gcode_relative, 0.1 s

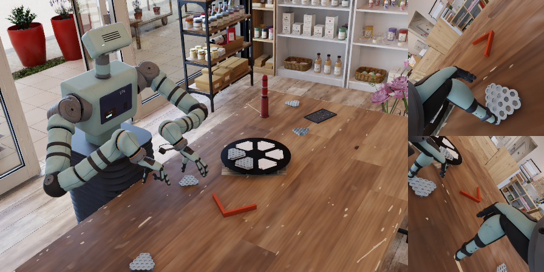R 500 -195 128, -1 -1 -100, 91 41 -2, 59, tips 13 -11 103, 13 86 105, 5 37 62. L 502 20 47, 1 1 -100, -98 -19 -1, 81, tips 13 10 103, 18 -88 105, 4 -89 105. Base. Camera 1438 -1087 1007, -54 69 -48, 81 59 -7

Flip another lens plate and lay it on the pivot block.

T1 G91 G1 X0.6 Y-17.1 Z4.7 A0.4 B-0.3 C-3.5 S59.6
T2 G91 G1 X0.0 Y-0.9 Z-0.3 A-0.1 B-0.2 C0.2 S80.6
